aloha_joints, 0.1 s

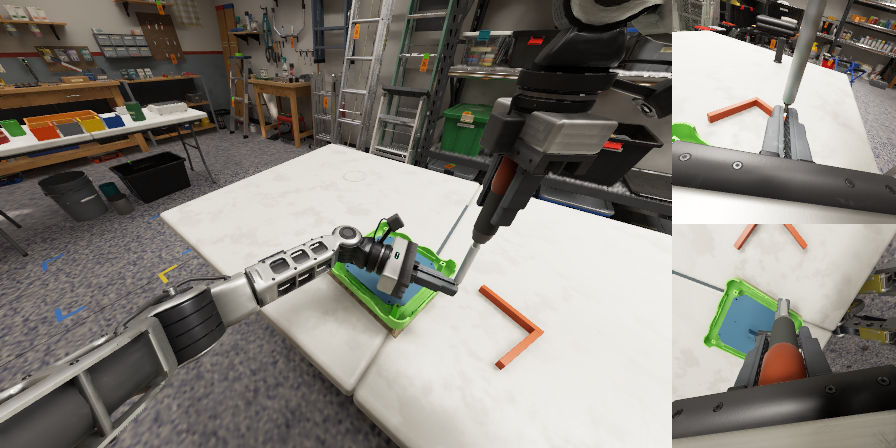R joints 134 59 -108 115 119 -100 155, 353 -247 302, 0 0 -100, -98 17 0, 35. L joints 57 -5 -74 59 134 -60 91, 356 -242 126, -49 -86 -14, -87 50 0, 4. Torso joints 343. Base. Head -6 38. Camera 126 -9 469, 78 -8 -62, -10 -99 0
[0.988, -0.089, -1.284, 1.023, 2.346, -1.048, 1.597, 0.03, 2.347, 1.026, -1.879, 2.000, 2.076, -1.744, 2.703, 0.31, 0.343, 0.000, 0.000, 0.000, -0.104, 0.664]

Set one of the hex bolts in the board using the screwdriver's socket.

[0.988, -0.089, -1.281, 1.027, 2.351, -1.047, 1.595, 0.05, 2.337, 1.035, -1.882, 2.012, 2.067, -1.730, 2.704, 0.00, 0.344, 0.000, 0.000, 0.000, -0.105, 0.664]
